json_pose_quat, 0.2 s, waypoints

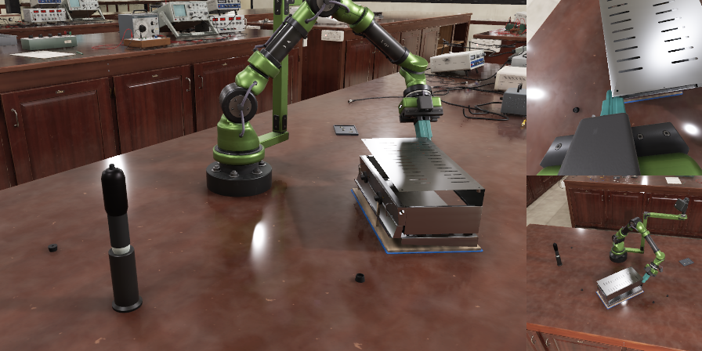R 384 258 117, 42 -46 -78, -75 -66 -1, 0. Camera 789 -906 479, -58 74 -35, 79 62 0
{"arm": {"position": [0.384, 0.258, 0.117], "rotation": [0.131, 0.858, -0.392, 0.305], "gripper": 0.000}}

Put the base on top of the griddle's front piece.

{"arm": {"position": [0.384, 0.259, 0.115], "rotation": [0.139, 0.859, -0.387, 0.306]}}
